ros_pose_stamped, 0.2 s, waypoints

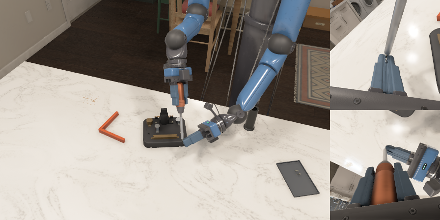R 514 95 984, 34 49 -80, -94 15 -31, 32. L 554 178 861, 92 -28 -26, -39 -70 -60, 2. Base. Camera 1082 658 1674, -49 -55 -68, -75 66 0
right_pose: {position: {x: 0.5139, y: 0.0950, z: 0.9845}, orientation: {x: -0.650, y: 0.691, z: 0.064, w: 0.309}}
right_gripper: {position: 0.0317}
left_pose: {position: {x: 0.5540, y: 0.1785, z: 0.8611}, orientation: {x: -0.703, y: 0.370, z: -0.597, w: 0.112}}
left_gripper: {position: 0.0017}
base: {forward: 0.0000, left: 0.0000, turn_left: 0.000}

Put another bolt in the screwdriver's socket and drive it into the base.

right_pose: {position: {x: 0.5134, y: 0.0955, z: 0.9844}, orientation: {x: -0.649, y: 0.692, z: 0.069, w: 0.309}}
right_gripper: {position: 0.0000}
left_pose: {position: {x: 0.5535, y: 0.1779, z: 0.8618}, orientation: {x: -0.701, y: 0.373, z: -0.598, w: 0.109}}
left_gripper: {position: 0.0157}
base: {forward: -0.0001, left: 0.0000, turn_left: 0.000}
